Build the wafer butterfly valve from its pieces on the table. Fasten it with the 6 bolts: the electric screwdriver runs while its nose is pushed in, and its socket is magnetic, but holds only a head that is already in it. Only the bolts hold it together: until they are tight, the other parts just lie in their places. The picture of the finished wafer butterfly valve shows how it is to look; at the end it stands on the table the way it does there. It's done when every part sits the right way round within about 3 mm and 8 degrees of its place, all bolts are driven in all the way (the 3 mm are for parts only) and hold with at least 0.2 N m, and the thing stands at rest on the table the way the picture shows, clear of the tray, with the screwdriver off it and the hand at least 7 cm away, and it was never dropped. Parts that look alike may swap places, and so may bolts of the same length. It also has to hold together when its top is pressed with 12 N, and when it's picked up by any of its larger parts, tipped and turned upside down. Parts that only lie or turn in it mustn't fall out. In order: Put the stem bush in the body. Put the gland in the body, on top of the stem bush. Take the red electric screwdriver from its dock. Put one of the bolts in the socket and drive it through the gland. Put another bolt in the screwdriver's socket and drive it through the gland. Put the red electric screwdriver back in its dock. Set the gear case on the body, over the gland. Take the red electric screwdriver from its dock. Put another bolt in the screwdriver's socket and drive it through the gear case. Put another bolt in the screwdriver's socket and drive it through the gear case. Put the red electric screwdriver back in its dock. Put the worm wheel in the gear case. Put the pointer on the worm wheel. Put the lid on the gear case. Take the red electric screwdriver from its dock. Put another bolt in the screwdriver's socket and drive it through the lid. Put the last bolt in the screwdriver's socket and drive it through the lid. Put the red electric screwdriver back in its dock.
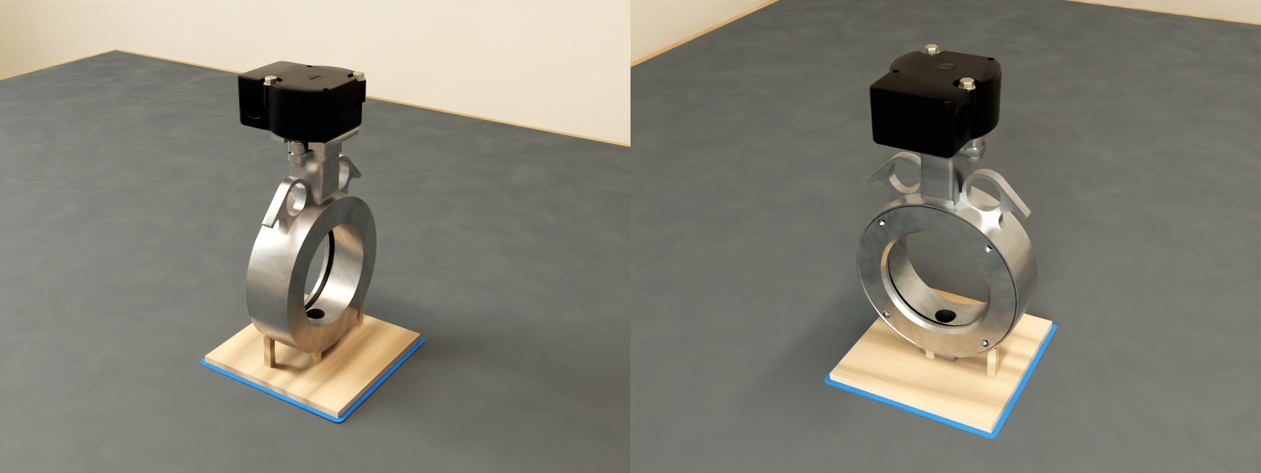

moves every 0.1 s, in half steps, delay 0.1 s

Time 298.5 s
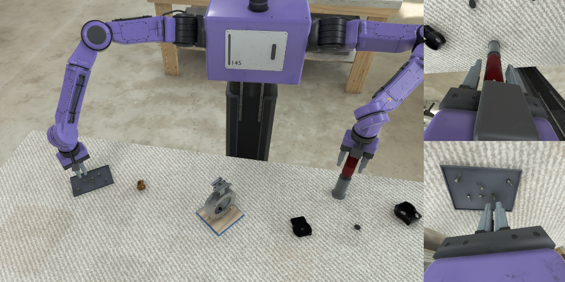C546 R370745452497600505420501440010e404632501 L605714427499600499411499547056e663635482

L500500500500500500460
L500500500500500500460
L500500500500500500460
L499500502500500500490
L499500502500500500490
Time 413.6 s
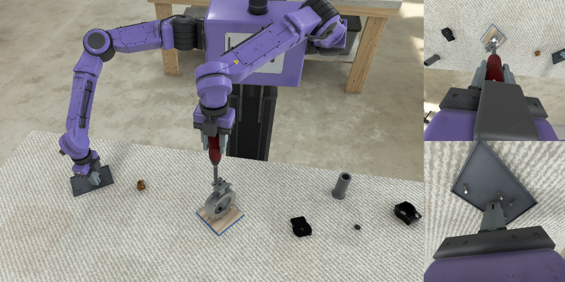C546 R384750445506600499524500597002e401646510 L496666407500600498405500531035e563601457

R525432498502514494500 L568450558
R548426496506526487500 L581442569
R578430495510544479500 L590438577
R606436493515560470500 L594436581
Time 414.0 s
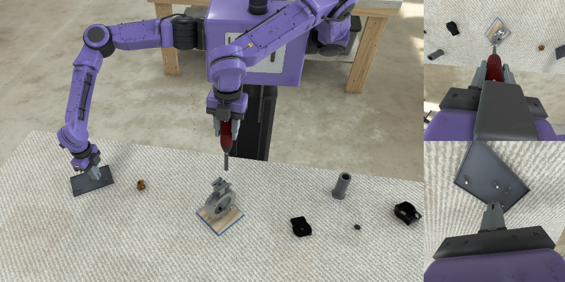C546 R388740445509600499532498595002e400644515 L506659415499600498405500531035e573591461

R628442491520572464500 L596436582
R644446489524578460500 L593436582e601446563
R652448491529582459500 L588442578
R656450494534582460500 L579450570e601478536
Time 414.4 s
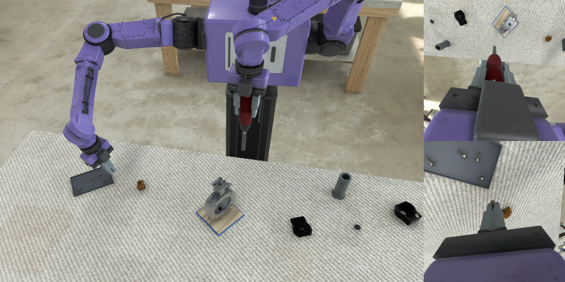C546 R406732443526597502561482577002e400643517 L519650427499600498405500531035e588581470

R654450495539582460500 L564462555e584494519
R653450494544580461500 L546472539
R652448491548578459500 L529482522
R652446488552576460500
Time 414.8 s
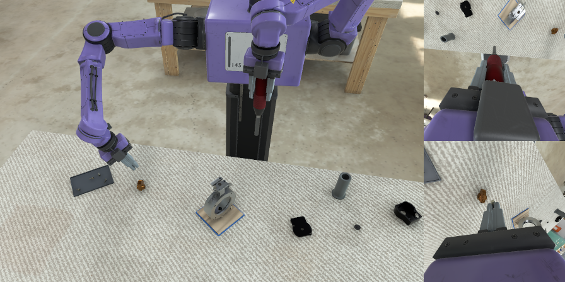C546 R429724442545589505580457541002e400642516 L529645435499600498405500531035e601578475

R651446490557574462500e505490467
R651444490561572463500
R651446490564568462500
R651444490568564463500
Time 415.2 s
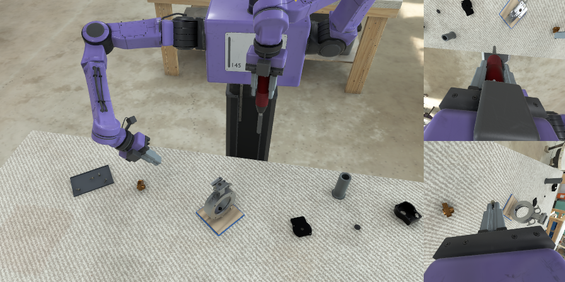C546 R451716441564577508577437496002e401640512 L530644436500600498405500531035e603578476

R651446490571562463500
R651446490574558466500
R651446490577554466500e519490440
R648446490578550467500 Le504502493
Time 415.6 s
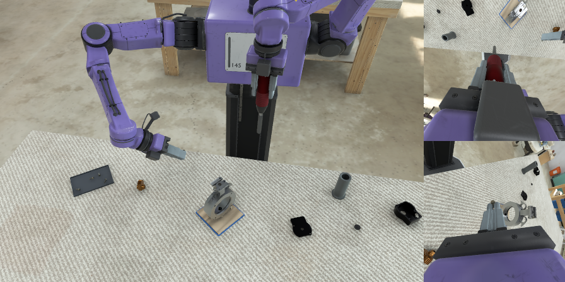C546 R473708439579561511557435451002e403637504 L530644436500600498405500531035e603578476

R644446492578544467500e523498436
R640446493577540468500
R631452494574534471500
R620458495570528473500
